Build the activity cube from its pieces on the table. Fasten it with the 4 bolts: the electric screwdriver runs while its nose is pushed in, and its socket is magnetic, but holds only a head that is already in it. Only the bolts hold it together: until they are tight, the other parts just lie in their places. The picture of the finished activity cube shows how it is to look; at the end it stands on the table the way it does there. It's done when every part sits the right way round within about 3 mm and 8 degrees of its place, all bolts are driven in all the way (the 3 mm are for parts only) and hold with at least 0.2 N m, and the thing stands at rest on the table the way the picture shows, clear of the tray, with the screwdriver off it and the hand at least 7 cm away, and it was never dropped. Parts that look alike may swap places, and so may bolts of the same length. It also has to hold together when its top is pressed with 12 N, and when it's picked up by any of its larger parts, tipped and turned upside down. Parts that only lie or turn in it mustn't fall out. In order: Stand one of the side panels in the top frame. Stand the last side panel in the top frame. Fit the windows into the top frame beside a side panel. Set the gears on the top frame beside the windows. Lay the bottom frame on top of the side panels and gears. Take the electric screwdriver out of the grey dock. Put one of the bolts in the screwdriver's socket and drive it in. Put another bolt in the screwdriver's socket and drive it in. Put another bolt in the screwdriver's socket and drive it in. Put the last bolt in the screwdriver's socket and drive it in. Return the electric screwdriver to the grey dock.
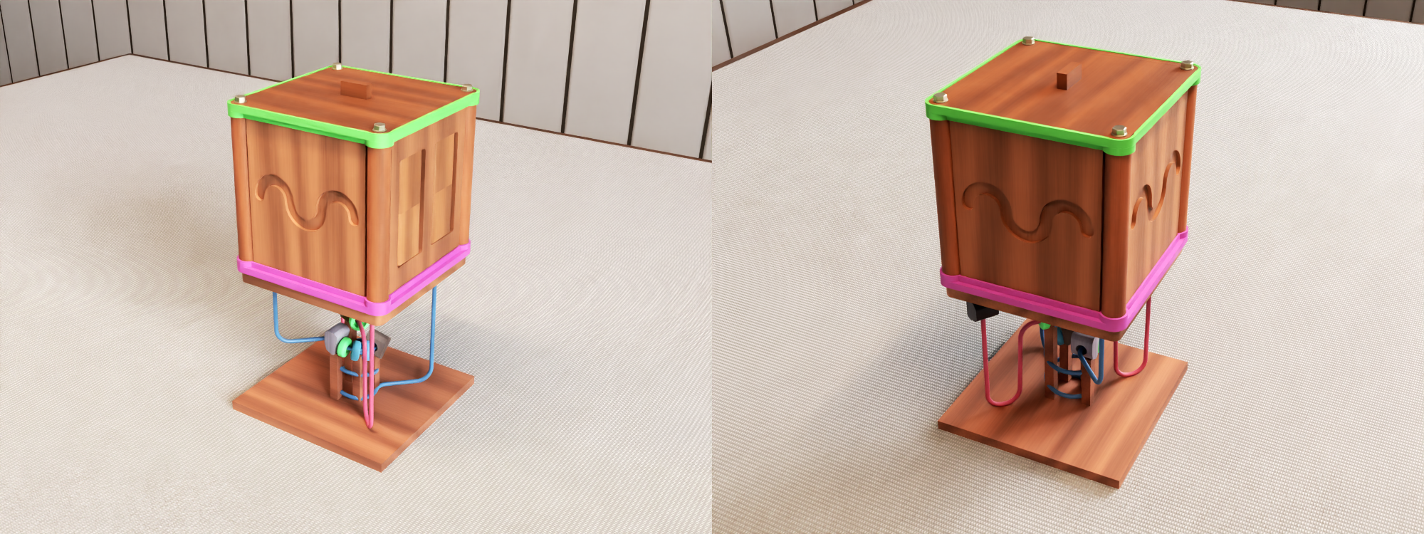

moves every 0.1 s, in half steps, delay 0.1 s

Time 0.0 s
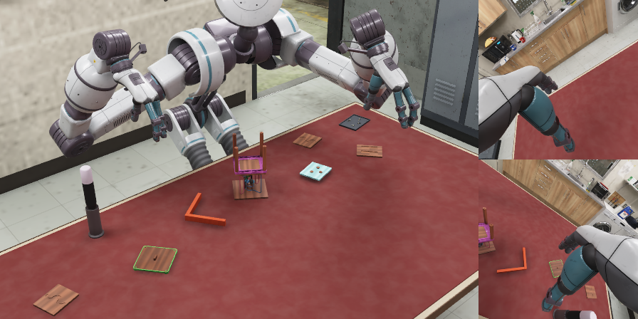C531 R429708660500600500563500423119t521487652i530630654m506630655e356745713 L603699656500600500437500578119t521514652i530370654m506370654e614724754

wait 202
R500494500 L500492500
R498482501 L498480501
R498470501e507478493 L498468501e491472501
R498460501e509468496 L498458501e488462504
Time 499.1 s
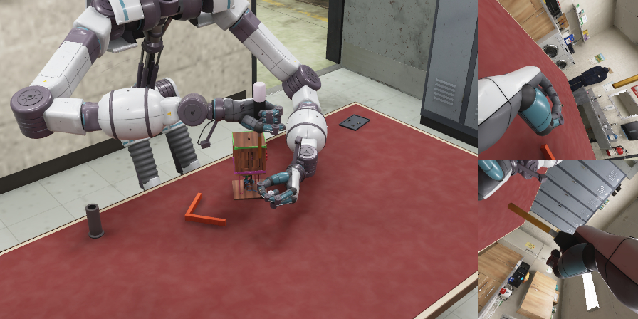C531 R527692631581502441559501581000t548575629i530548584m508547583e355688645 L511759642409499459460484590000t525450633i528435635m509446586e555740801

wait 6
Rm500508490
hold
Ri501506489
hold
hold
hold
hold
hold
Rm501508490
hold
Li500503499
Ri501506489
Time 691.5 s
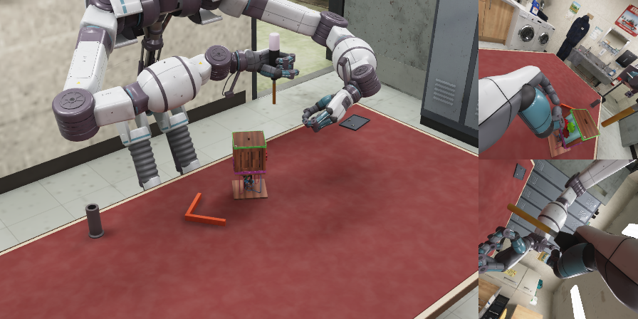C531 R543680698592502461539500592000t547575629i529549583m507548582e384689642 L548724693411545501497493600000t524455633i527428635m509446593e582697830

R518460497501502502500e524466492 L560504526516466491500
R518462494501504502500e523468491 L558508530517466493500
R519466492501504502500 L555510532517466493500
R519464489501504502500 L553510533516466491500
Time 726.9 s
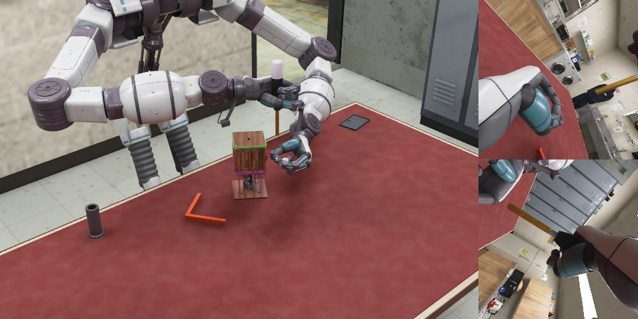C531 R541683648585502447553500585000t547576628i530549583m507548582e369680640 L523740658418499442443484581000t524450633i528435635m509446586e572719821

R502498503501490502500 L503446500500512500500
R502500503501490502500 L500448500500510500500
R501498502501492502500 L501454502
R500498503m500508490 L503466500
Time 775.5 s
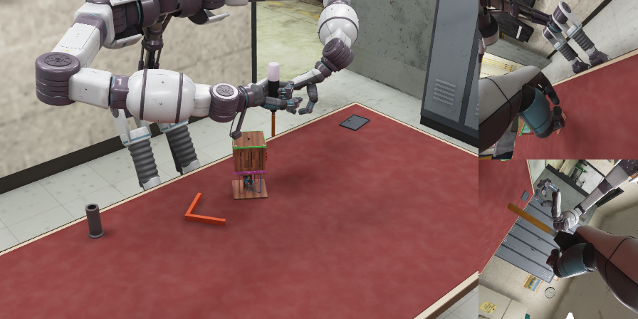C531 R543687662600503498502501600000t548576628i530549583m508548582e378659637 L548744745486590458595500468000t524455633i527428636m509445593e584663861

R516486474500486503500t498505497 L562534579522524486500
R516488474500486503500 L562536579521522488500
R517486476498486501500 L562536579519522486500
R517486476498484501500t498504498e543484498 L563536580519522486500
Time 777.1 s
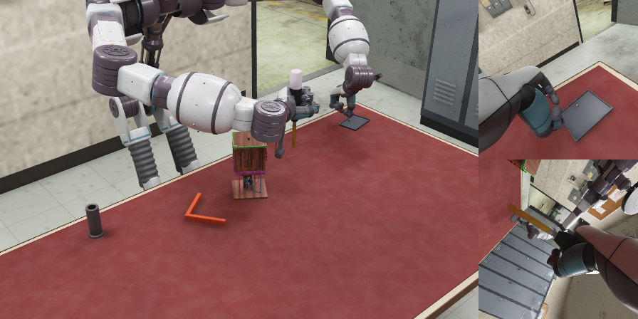C531 R555681643591504541459500591000t547577628i529549583m508548582e417656640 L600779811512599511555503417000t524455633i527428636m509445593e581666868

R499508498t496510493 L507520510
hold
Rt496511493
Rt496511492
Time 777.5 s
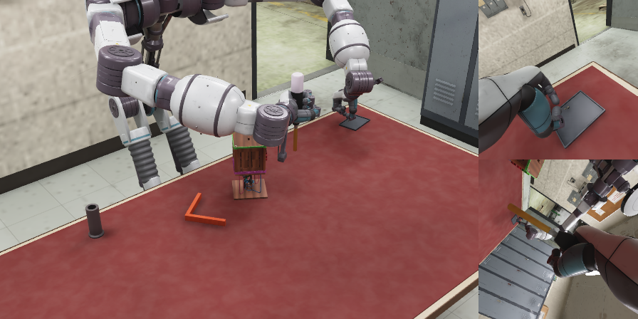C531 R555683643591504542458501591000t547578627i529549583m508548582e418656640 L601783813513598511554502416000t524455633i527428636m509445593e581667868

Rm500508491
Rt496512492
Ri502506489
R500498500t496512491
Rt496513491
hold
Rt495513490
hold
Rt495514490
Rt495514490
Ri501505488
Rt495514489m500508490
hold
hold
Rt495515489
Rt495515488
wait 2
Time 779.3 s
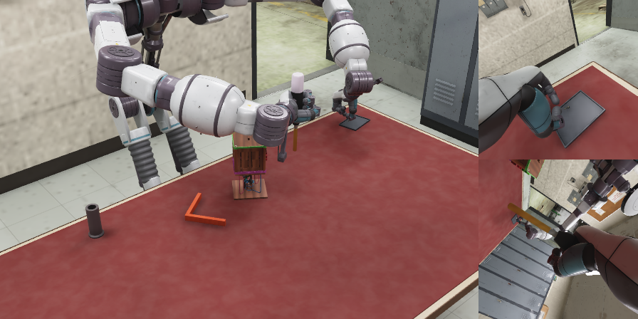C531 R555683643591504542458501591000t547579627i529550583m507548582e418656640 L601783813513598511554502416000t524455633i527428636m509445593e581667868

hold
Rt495516488
hold
Ri501505487
hold
Rt495516487
hold
hold
Rt494517487m499508490
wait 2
Rt495517486 L502502503t500503500i500498500
Rm500508490 L506506505
L511510509
L515514511
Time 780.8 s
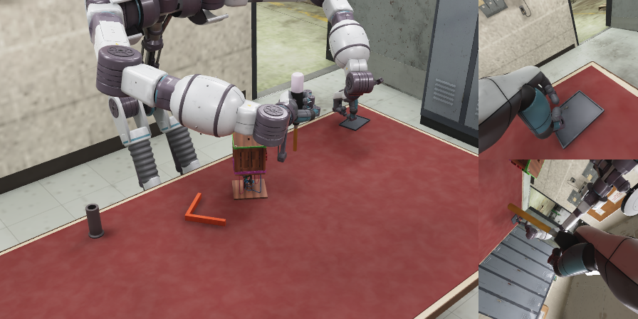C531 R555683643591504542458501591000t547579627i529550583m507548582e418656640 L602783813513598511554502416001t524457633i527426636m509445593e581667868

Rt495518486 L514516512502500499500
L509516509
Rt495518485i501505486 L504510505500500500500
L501504502
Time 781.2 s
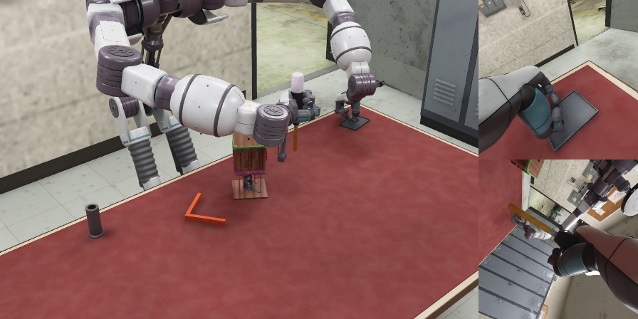C531 R555683643591504542458501591000t547579627i529550583m507548582e418656640 L605787815514598512554503416002t524458633i527426636m509445593e581668867

hold
Rt496518485
Ri502504486
hold
Rm500508490 L500502500
Rt496512491 L500506500
Rt498504498 L500508500
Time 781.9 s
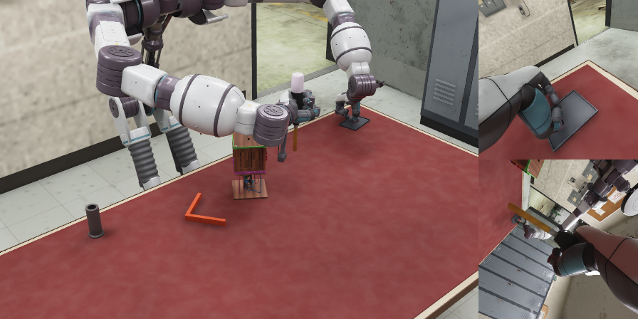C531 R555683643591504542458501591000t547579626i530550583m508548582e418656640 L605787815513598512554503416002t524458633i527426636m509445593e581668867

Rt499502499 L500508500
L500500500
Ri501505486
Rt497505497 Li499499500
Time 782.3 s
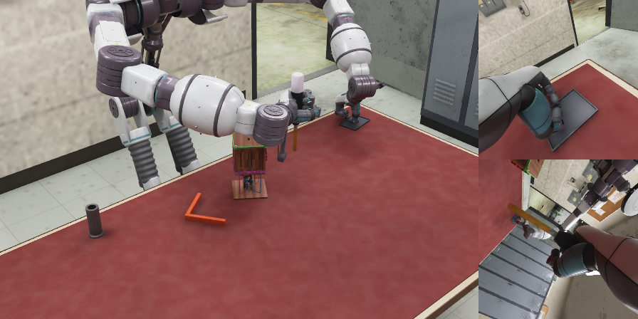C531 R555683643591504542458501591000t548576628i530549582m508548582e418656640 L605788815513598512554503416002t524458633i527426635m509445593e581669866

Rt497506496
Rt497507496
Rt497508495
Ri501505487
Rt496509494
L503500498
Rt496510493 L504502495
L504504492
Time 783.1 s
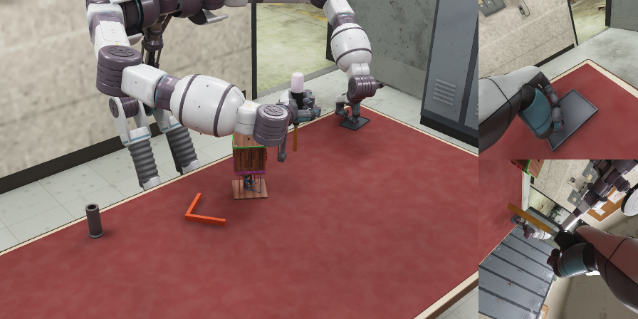C531 R555683643591504542458501591000t547577628i530549582m508548582e418656640 L605788815513598512554503416002t524458633i527425635m509445593e582669866

Rt496511493 L504504492
Ri500506488 L507502493
Rt496512492 L507502493i500500501
L506502491
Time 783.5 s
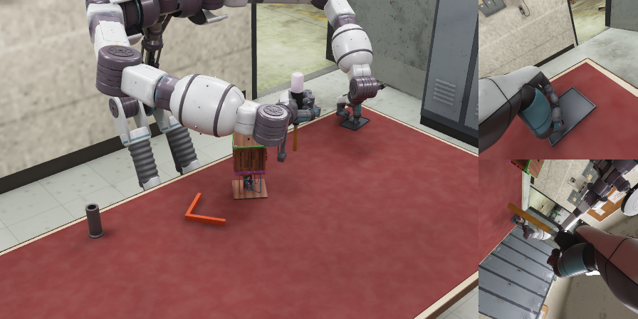C531 R555683643591504542458501591000t547577628i530549582m508548582e418656640 L606788813513598512554503416002t524458633i527425635m509445593e582669865

Rt496512491 L503500493
Rt496513491 L502500496
Ri501505488
hold
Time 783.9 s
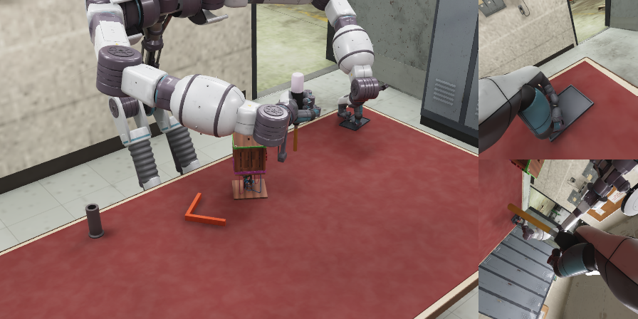C531 R555683643591504542458501591000t547578627i529549583m507548582e418656640 L607788812513598512554503416002t524458633i527425636m509445593e583670863

Rt496513490
Rt495514490 Le488528518
hold
L498498504
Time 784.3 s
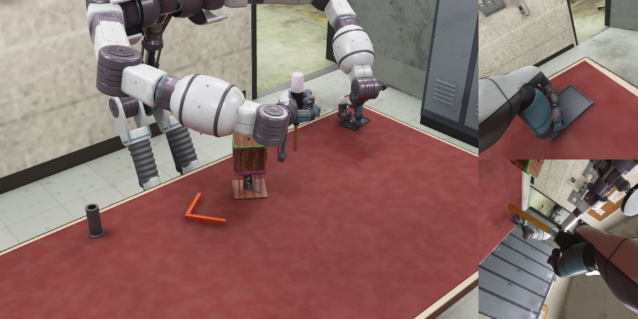C531 R555683643591504542458501591000t547578627i529549583m507548582e418656640 L607788812513598512554503416002t524458633i527425636m509445593e582671864

Rt496515489 L500494500
Ri502505488 L500492500
L498490501
Rt495515488 L497486500
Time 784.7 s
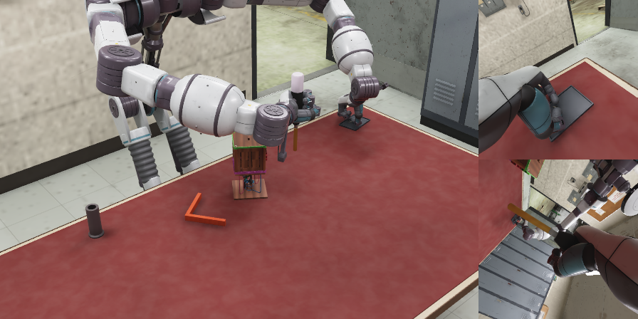C531 R555683643591504542458501591000t547579627i529549583m507548582e418656640 L607787812513598512554503416002t524458633i527425636m509445593e581673866

L495482496
Rt498506496 L491478494
Rt499503499 L490480493
Rt499502499 L490486493
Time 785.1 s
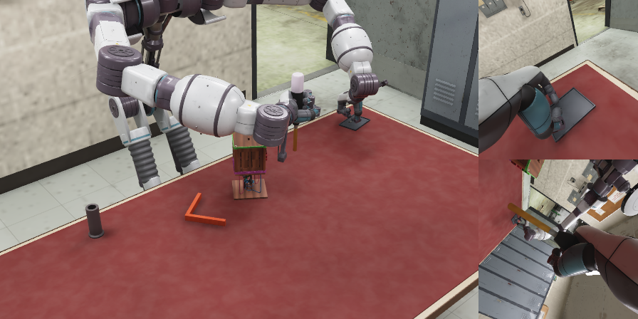C531 R555683643591504542458501591000t547578627i530549583m508548582e418656640 L606784811513598512554503416002t524458633i527425636m509445593e581672867

Rt498504498 L492494496
Rt497505497 L496498498
Rt497506496
Rt497507495i501506488
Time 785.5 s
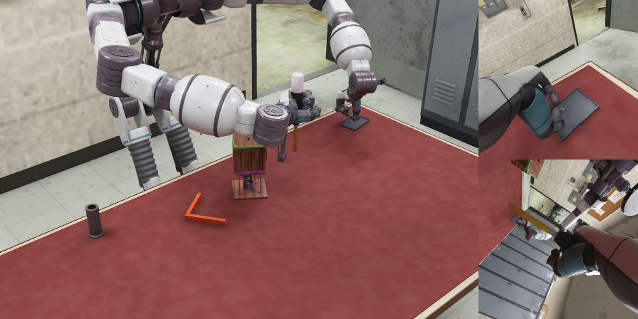C531 R555683643591504542458501591000t548577628i530549583m508548582e418656640 L604782810513598512554503416002t524458633i527425636m509445593e581671867

hold
Rt497508495
Rt496508495
Rt496509494
Rm501508490
Rt496510494i501506488
Rt496510493
Rm500508490
Rt496511492
hold
Rt495511492
Rt495512492i501506489
hold
Rt495512491
Rt495512491m499508490
Rt495513491
hold
Rt495513491
Rt495514490
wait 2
Rt495514489m500508490
hold
Rt495515489
Ri501505488
Rt495515489
hold
Rt495515488
hold
Rt495516488 L498500501500504500500i500501499
L500502503500510500500t501496499i501504498m500500499
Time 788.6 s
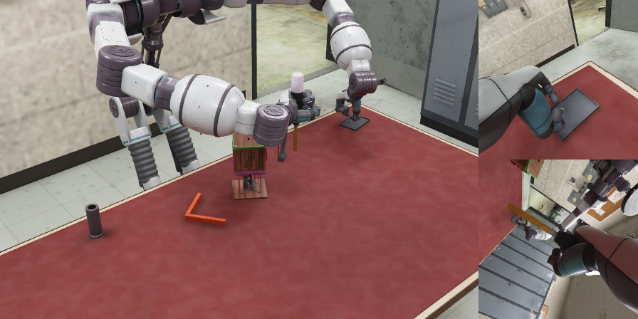C531 R555683643591504542458501591000t547579627i529550583m507548582e418656640 L604782810513598512554503416002t524458633i527425636m509445593e581671867

Rt495516487 L499504506500520500500t501491497i502509496m500500496
L499506506500530500500t501487494i502513494
L499508506500534500500t501488494i502511495m500500496
L499508506500536500500t499505502i499495503m500500503
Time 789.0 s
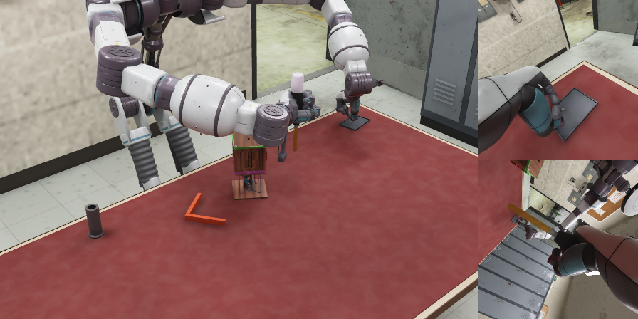C531 R555683643591504542458501591000t547579627i529550583m507548582e418656640 L604783811515598510542503409000t525451631i528433632m509445590e580671868

Rt495517487 L500506507499536498500m500500503
L497506507499536498500t499505503m500500504
Rm501508490 L497508507500536497500
Rt495517486 L499508506502536499500
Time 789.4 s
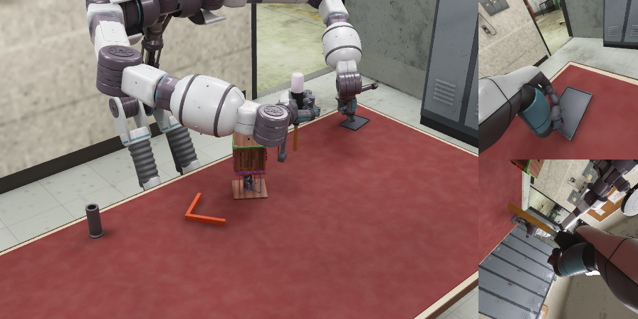C531 R555683643591504542458501591000t547579627i529550583m507548582e418656640 L604784812517598505517502401000t524455632i527429635m509445592e579671871

L501510504500530500500
Ri502505487m500508490 L500510503500522500500
L500508503499512498500
hold
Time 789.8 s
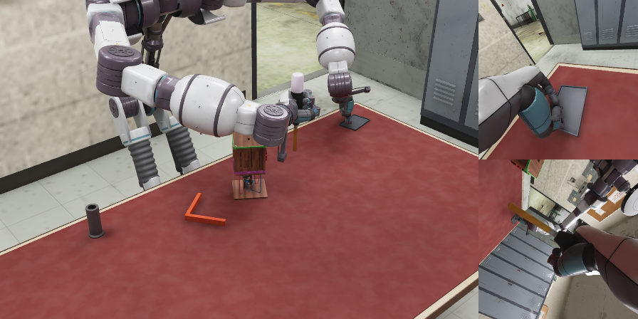C531 R555683643591504542458501591000t547579626i530550583m508548582e418656640 L604786813518598502495503400000t524455633i527429635m509445593e578671874

hold
L498500501500500500500
Rt495518486i501505487
L500500500
L500502500
Rt496518485m499508490 L500506500
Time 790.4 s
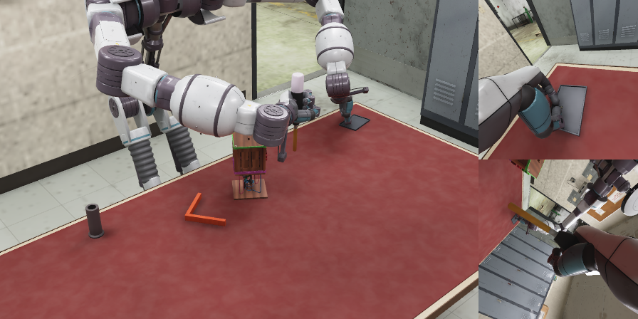C531 R555683643591504542458501591000t547579626i530550583m508548582e418656640 L604787813518598501493503400000t524455633i527429635m509445593e578670874

L500508500
L500506500
L500506500
L500508500
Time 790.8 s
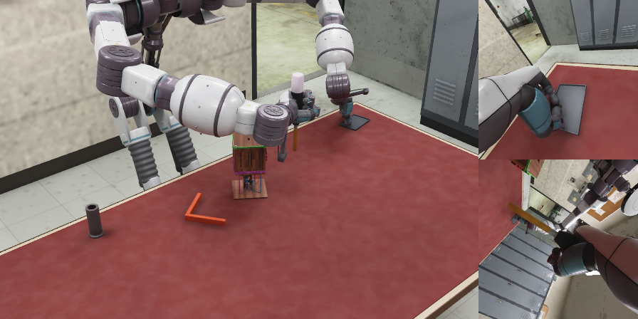C531 R555683643591504542458501591000t548580626i530550583m507548582e418656640 L604788813518598501493503400000t524455633i527429635m509445593e578671874

L500508500
L498498501
L500498503t500501501
Rm500508490
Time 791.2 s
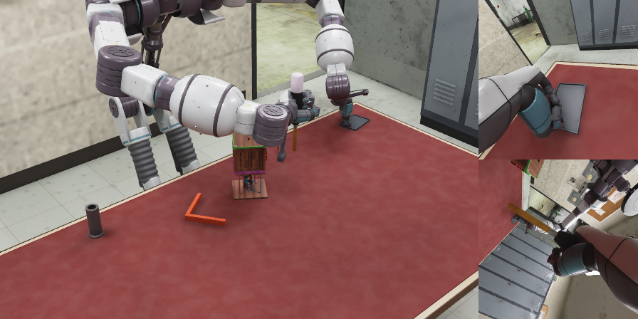C531 R555683643591504542458501591000t548580626i530550583m507548582e418656640 L604789813518598501493503400000t524455633i527429635m509445593e578671873

Rt496518485
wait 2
Lt500499500
Ri501505486 Lt500495500i500504501
hold
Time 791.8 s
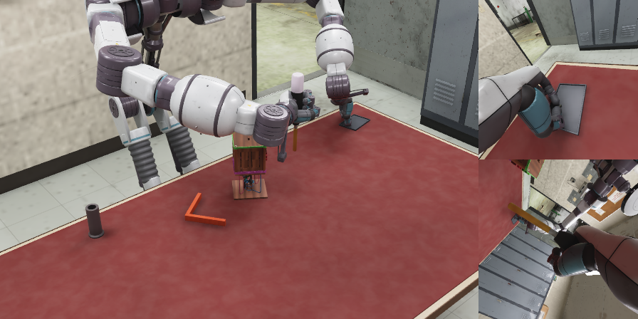C531 R555683643591504542458501591000t548580626i530550583m508548582e418656640 L604789813518598501493503400000t524455633i527429635m509445593e578671874

Lt500495500i500505500
L500502500t500500499i500501499
Rt495518484 Lt501497498i501504498m500500499
L500502500t501494497i501507496m500501496
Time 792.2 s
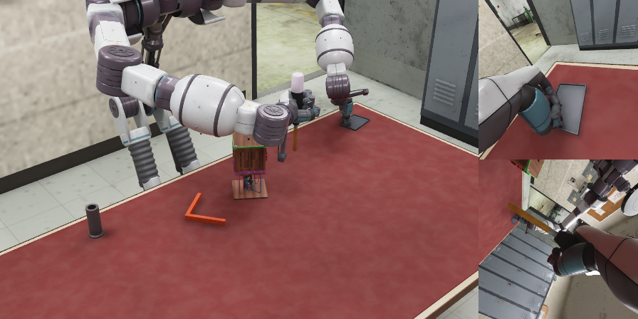C531 R555683643591504542458501591000t548580626i530550583m508548582e418656640 L604789813518598501493503400000t524451633i527432635m509445593e578671874

Lt501492497i501508496
L500502500t501493497m500500496
Rt496518485 Lm500500496
Lm500500496
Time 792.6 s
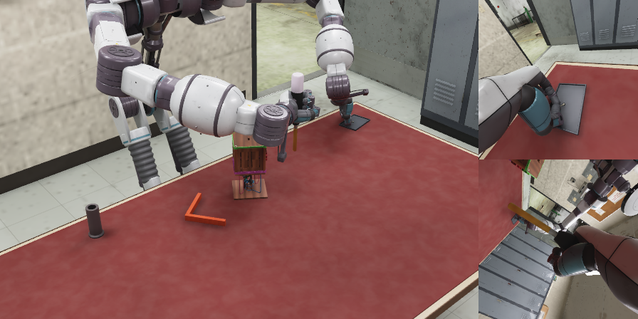C531 R555683643591504542458501591000t548580625i530550583m508548582e418656640 L604789813518598501493503400000t524449632i528434635m509446588e578671873

Lm500500496
Rt496518486 Lm500500496
Lm500500496
Lm500500496
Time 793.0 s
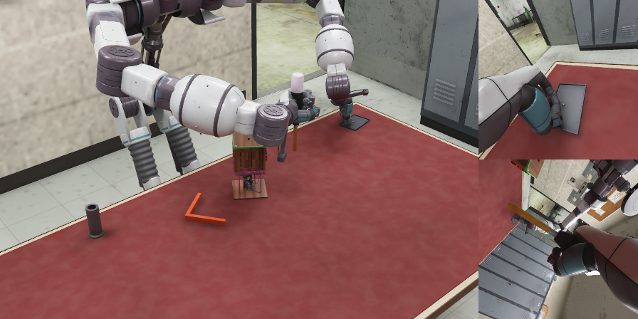C531 R555683643591504542458501591000t548580626i530550583m508548582e418656640 L604789813518598501493503400000t524449632i528434635m509446583e578671873

Lm500499497e487526517
Lm500499498
L500500503m500499498
L501496502m500499499
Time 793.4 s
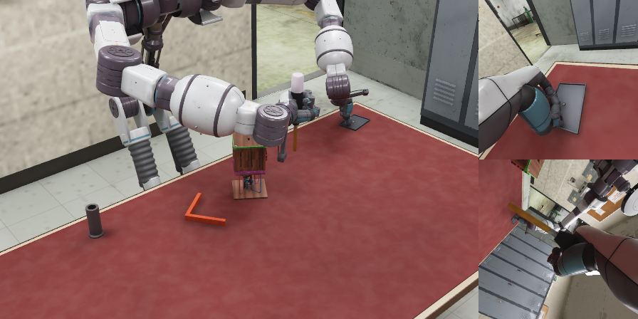C531 R555683643591504542458501591000t548580626i530550583m508548582e418656640 L604789813518598502493503400000t524449632i528434635m509445579e577674875

L501494502
L500490500i501507496
L497486500
L496482501
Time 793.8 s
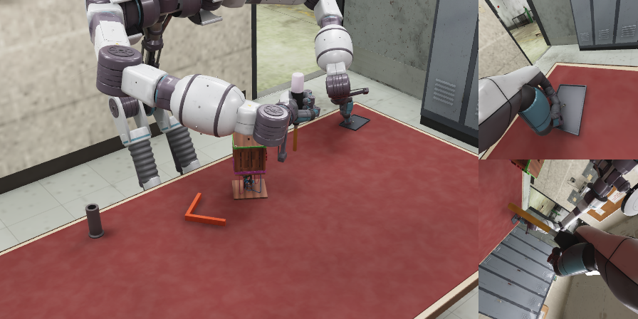C531 R555683643591504542458501591000t548580626i530550583m508548582e418656640 L604787813518598501493503400000t524449632i528434635m509444579e576674876

L491480501
Ri501504485 L487480502
L486484501
L488490501
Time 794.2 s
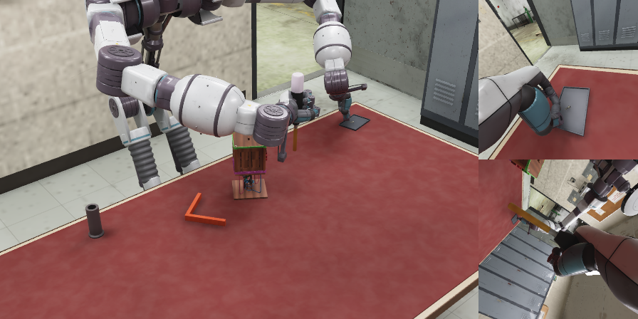C531 R555683643591504542458501591000t548580626i530550583m508548582e418656640 L602783813518598501493503400000t524449632i528434635m509444579e576672878

hold
L498498501
hold
Rt495517485
hold
hold
hold
hold
hold
Rt495517486
hold
hold
hold
Rt496517487
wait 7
Ri500504485
hold
hold
hold
Ri501504485
hold
Rt495517486
hold
hold
hold
hold
hold
hold
Rt496517485
hold
hold
hold
Rt496517486
hold
hold
Rt496517487
hold
L500500500
L503502500500498500500t501495497i501505497m500501502
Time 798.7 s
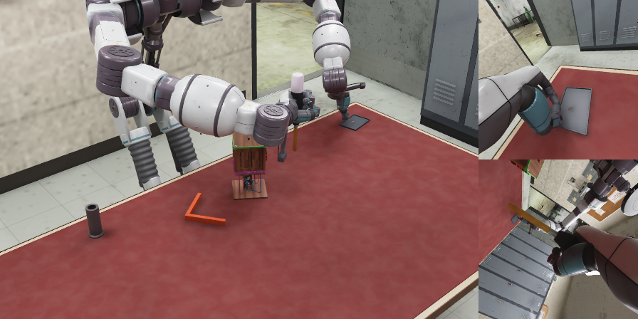C531 R555683643591504542458501591000t548580626i530550582m508548582e418656640 L601782813518598501493503400000t524449632i528434635m509444579e575672878

L507504500500496500500t500501499i500500499m500501508
L513508498500492500500t500505500i499495500m500501509
L518512497500486500500t500506501i499494501m499500507
L519514496500482500500
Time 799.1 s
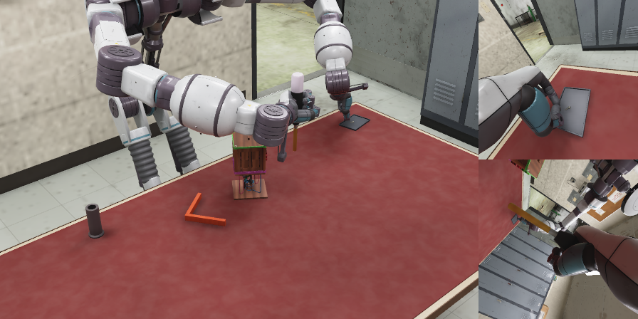C531 R555683643591504542458501591000t548580626i530550582m508548582e418656640 L603784813518598502497503400000t524452632i527431635m509446586e576672877

L519516496500482500500t500502501m500500503
Rt495517486 L513514498500488500500m500500503
L507510500498494501500
L502506499m500500503
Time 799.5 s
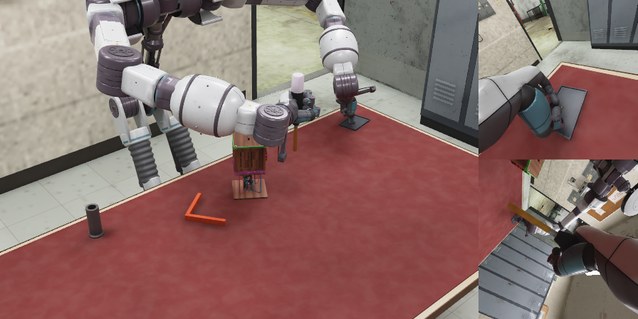C531 R555683643591504542458501591000t548580626i530550582m508548582e418656640 L606787812517598504508503400000t524455633i527428636m509445590e577675874

hold
L500500500
hold
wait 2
L500504500
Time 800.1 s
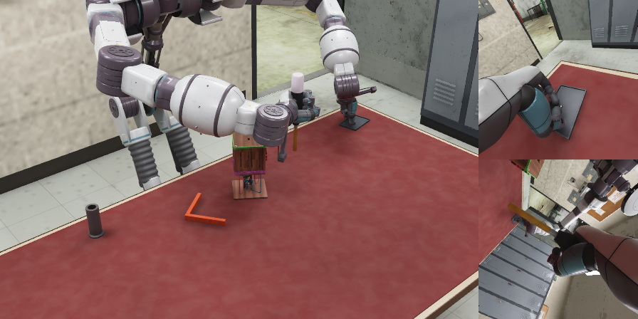C531 R555683643591504542458501591000t548580626i530549582m508548582e418656640 L607787812517598504508502400000t524455633i527428636m509446592e577675874

L500506500
L500506500
L500506500
L500508500
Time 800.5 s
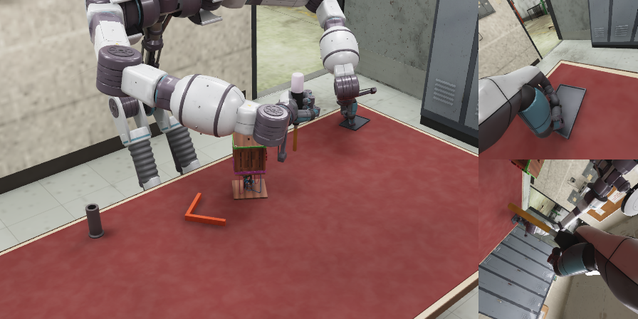C531 R555683643591504542458501591000t548580626i530549582m508548582e418656640 L607788812517598503508502400000t524455633i527428636m509446592e577676873

L501508502
L498498501
L500498503
L501500502
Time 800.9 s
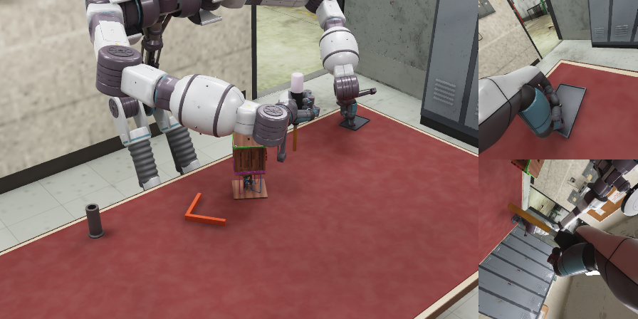C531 R555683643591504542458501591000t548580626i530549582m508548582e418656640 L606789812517598503508502400000t524455633i527428636m509446592e577676873

hold
Rt496517486
hold
Lt500499500i500502500
Lt500496500i501505500
Li501505500
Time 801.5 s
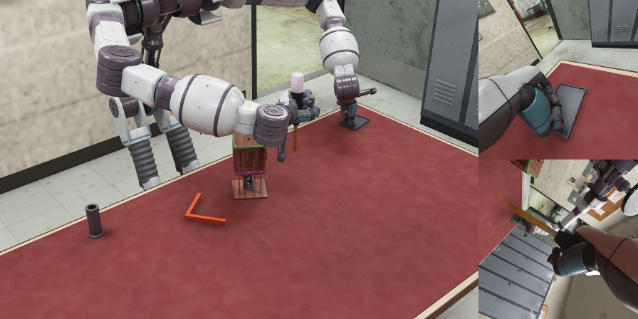C531 R555683643591504542458501591000t548580626i530549582m508548582e418656640 L607789812517598503508502400000t524455633i527429636m509446592e577676873

Lt500496500i501505500
Lt500496500
L500502500t500499499i500503498
Lt501495497i501506496m500500497
